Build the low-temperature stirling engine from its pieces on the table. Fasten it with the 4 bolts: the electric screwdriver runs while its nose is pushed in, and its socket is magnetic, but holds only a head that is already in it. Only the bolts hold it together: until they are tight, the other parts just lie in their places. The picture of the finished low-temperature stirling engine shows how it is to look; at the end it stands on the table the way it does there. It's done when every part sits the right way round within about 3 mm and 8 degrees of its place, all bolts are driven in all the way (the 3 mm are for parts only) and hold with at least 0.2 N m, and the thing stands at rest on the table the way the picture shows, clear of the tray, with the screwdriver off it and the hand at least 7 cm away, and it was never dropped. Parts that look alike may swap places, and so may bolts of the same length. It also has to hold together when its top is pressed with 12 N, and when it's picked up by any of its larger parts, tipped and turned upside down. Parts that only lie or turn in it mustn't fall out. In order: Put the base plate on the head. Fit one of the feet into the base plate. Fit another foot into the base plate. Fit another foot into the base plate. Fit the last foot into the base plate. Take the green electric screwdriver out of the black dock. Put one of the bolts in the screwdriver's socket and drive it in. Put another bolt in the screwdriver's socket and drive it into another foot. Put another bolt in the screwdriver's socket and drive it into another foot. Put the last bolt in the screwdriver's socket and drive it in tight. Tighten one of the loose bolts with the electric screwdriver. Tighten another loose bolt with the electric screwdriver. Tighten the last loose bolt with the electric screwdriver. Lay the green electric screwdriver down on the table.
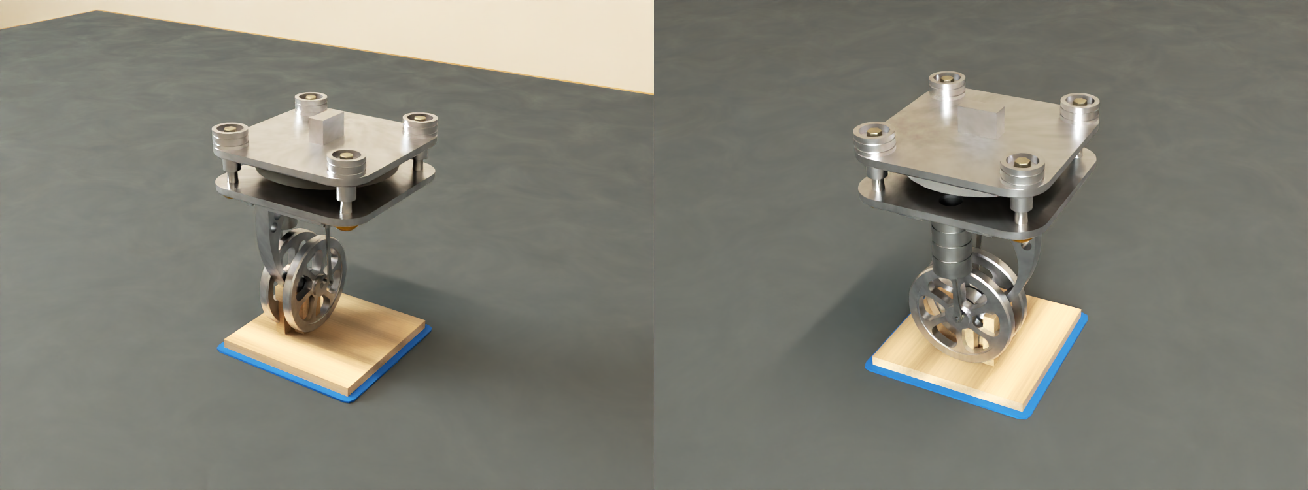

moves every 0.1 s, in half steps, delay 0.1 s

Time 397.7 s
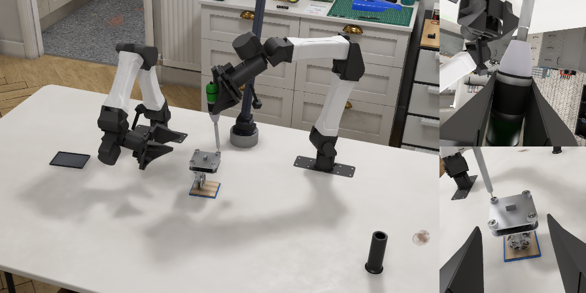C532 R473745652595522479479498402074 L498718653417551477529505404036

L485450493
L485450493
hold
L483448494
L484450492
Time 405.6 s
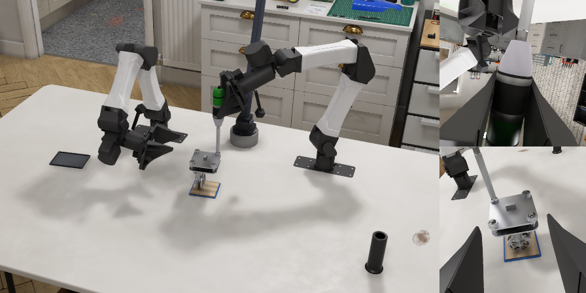C532 R473745652595522479479498402074 L502723654413543476528504404036

L567636528523500444500
L567636528
hold
hold
hold
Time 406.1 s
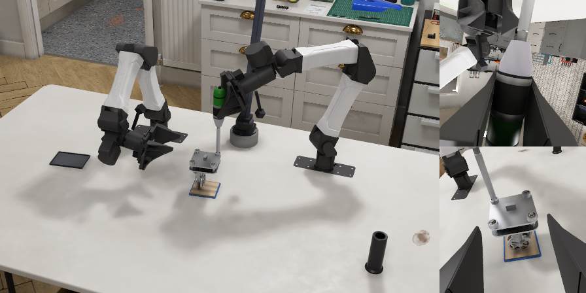C532 R473745652595522479479498402074 L502723654413542476529504404036

hold
L566636527
hold
L566636530
hold
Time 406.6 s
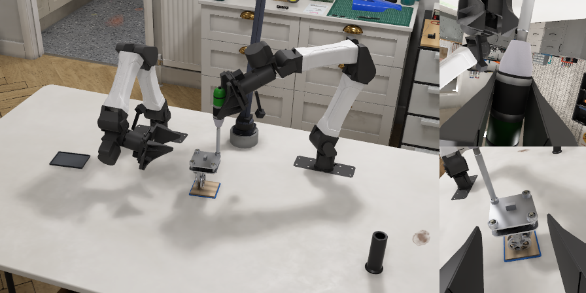C532 R473745652595522479479498402074 L502723654413542476529504404036

hold
L566636527
hold
hold
hold
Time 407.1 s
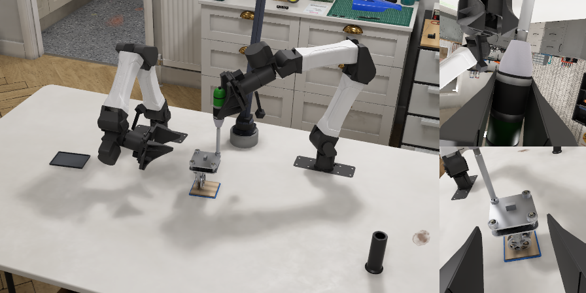C532 R473745652595522479479498402074 L502723654413542476529504404036

hold
hold
hold
hold
L567638528
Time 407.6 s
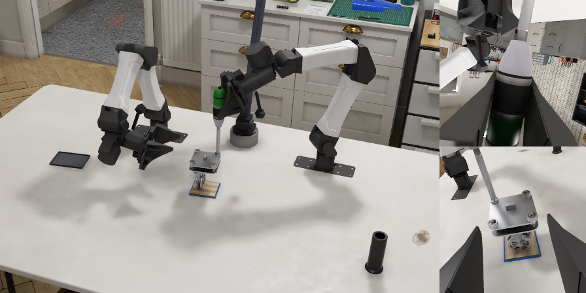C532 R473745652595522479479498402074 L502723654413542476529504404036

hold
hold
hold
L565636529
hold
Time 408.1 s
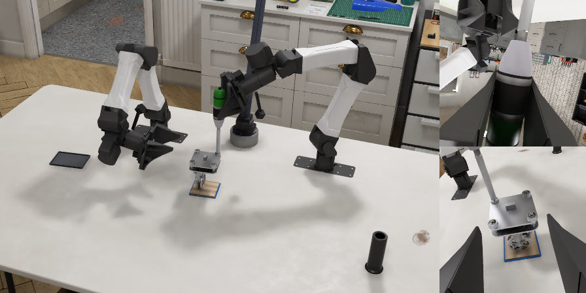C532 R473745652595522479479498402074 L502724654413542476529504404036

hold
hold
hold
hold
hold
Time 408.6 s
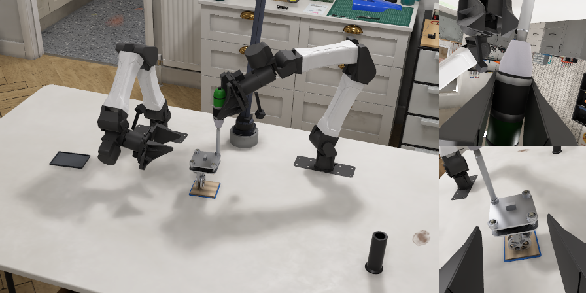C532 R473745652595522479479498402074 L502724654413542476529504404036

hold
hold
hold
L566638527
hold
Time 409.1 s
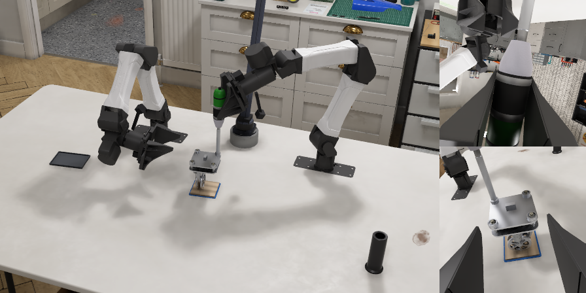C532 R473745652595522479479498402074 L502724654413542476529504404036

hold
hold
hold
hold
hold
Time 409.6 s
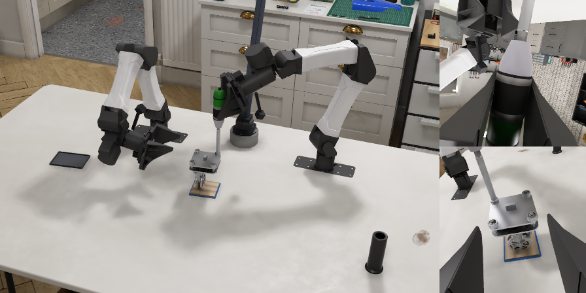C532 R473745652595522479479498402074 L502724654413543476529504404036

hold
L566636530
hold
hold
hold
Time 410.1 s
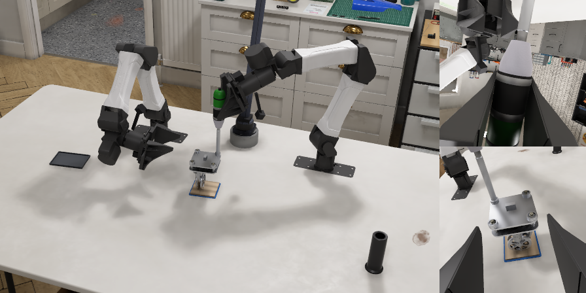C532 R473745652595522479479498402074 L502724654413542476529504404036

hold
L567636528
hold
hold
L566636530
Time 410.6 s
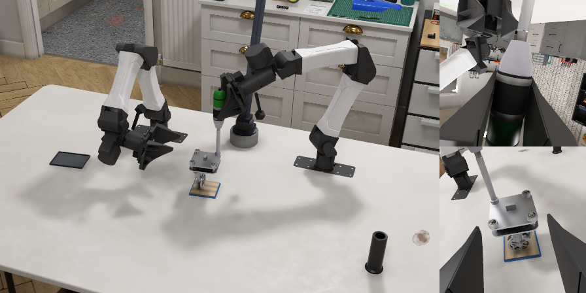C532 R473745652595522479479498402074 L502724654413542476529504404036

hold
hold
hold
hold
hold
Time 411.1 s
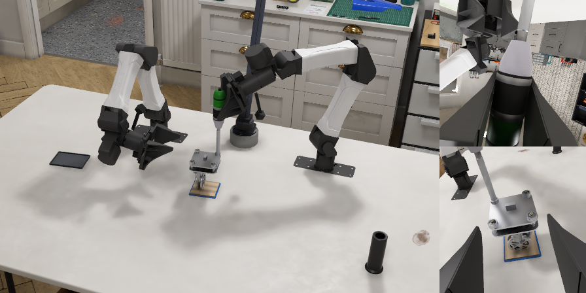C532 R473745652595522479479498402074 L502724654413542476529504404036

hold
hold
hold
L565632529521504444500
L558624527518504448500
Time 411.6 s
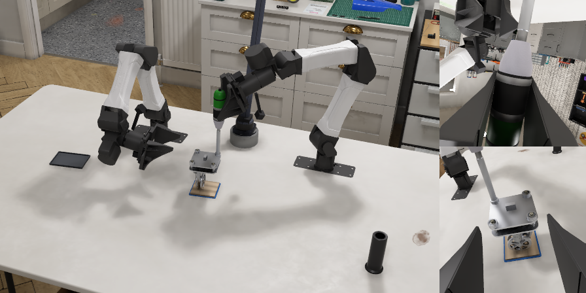C532 R473745652595522479479498402074 L502724654413542475530505405036

L551608525517504454500
L540586518513502464500
L526556514509504478500
L515528507505502489500
L503504507501502498500
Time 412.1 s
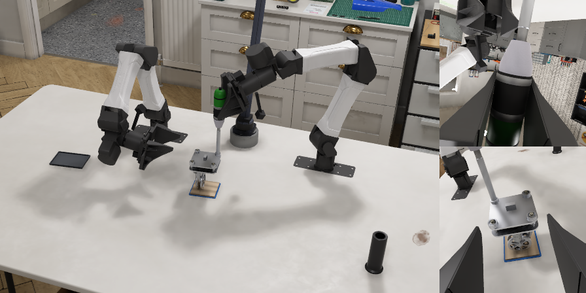C532 R473745652595522479479498402074 L502723654412541475529505404036

L497484501497502505500
L494472499495502508500
L491466499495502511500
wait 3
L491464499
hold
L492464497494500513500
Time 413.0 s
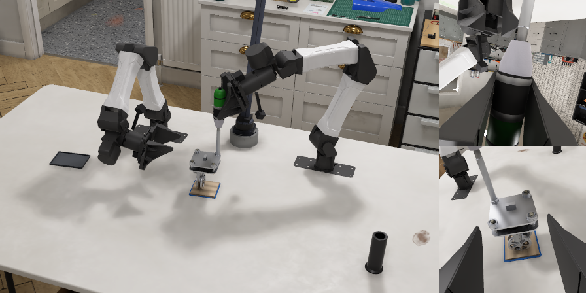C532 R473745652595522479479498402074 L502723654412541476529505404036

hold
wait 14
L492462497
L492458497492500516500
L494454501492502521500
L498450499490500527500
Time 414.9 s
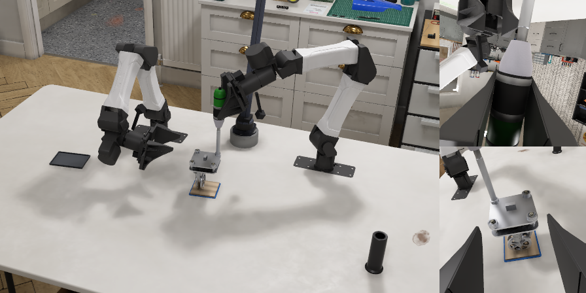C532 R473745652595522479479498402074 L502723654412540475529505404036

L502448504487502532500
L508446503486500538500
L513446506485500543500
L517446506484500544500
L518446509484502544500
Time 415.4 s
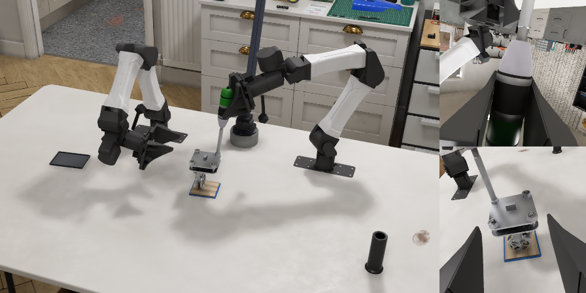C532 R473745652595522479479498402074 L506723655408528473529504404036

L520446510484502544500
L520446510484500544500
L521446511484500544500
L522444507482500543500
L522440507483500542500
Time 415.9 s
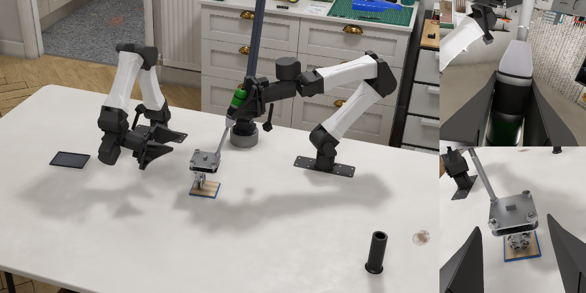C532 R473745652595522479479498402074 L512723658404508472528504404036

L518434509484502540500
L516426508486502538500
L513418506487500536500
L510414504486500534500
L507414500487500532500
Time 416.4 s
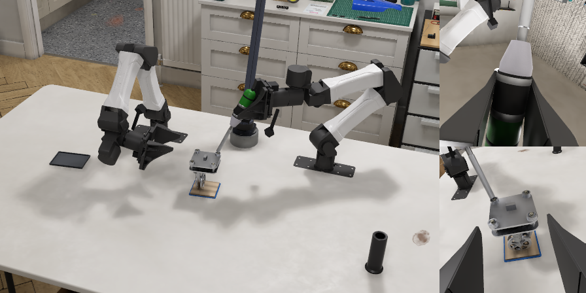C532 R473745652595522479479498402074 L516723659404494472528503404036

L507418504
hold
L506426501
hold
L506428501
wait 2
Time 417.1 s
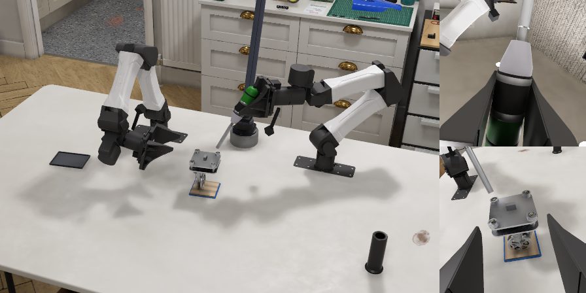C532 R473745652595522479479498402074 L517721659404490472527503404036

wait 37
L502428501
L497426498491498522500
L489426491493498519500
L475420484493498515500
L461416480495500511500
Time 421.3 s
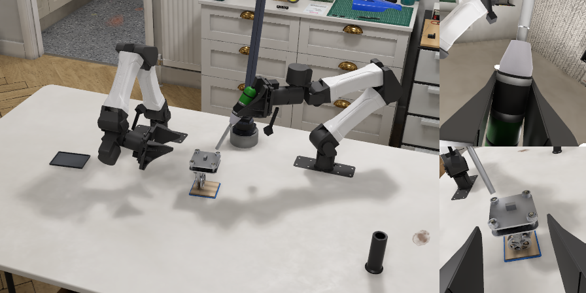C532 R473745652595522479479498402074 L515721658404493471528503404036

L447414472497498508500
L438416463498496503500
L430420461499498502500
L427422459500498500500
L427424459500496500500
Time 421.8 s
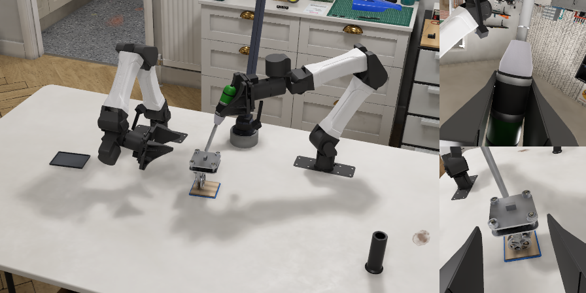C532 R473745652595522479479498402074 L502718651405510470530503405036

L430424461500496500500
L438430463499498502500
L445434470499498506500
L457438478495498511500
L468440483
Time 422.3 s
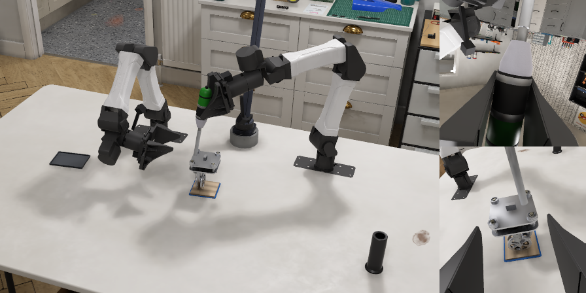C532 R473745652595522479479498402074 L488717644409528470533504406036

L480438487
L485436493492500521500
hold
hold
hold
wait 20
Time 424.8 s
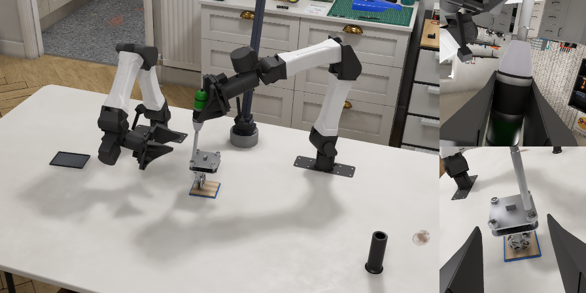C532 R473745652595522479479498402074 L487719643410531470533504406036

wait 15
L488432493
L488434493
L488438493491500525500
L488440493
L490442494
L490438496
L489438495
L490436494
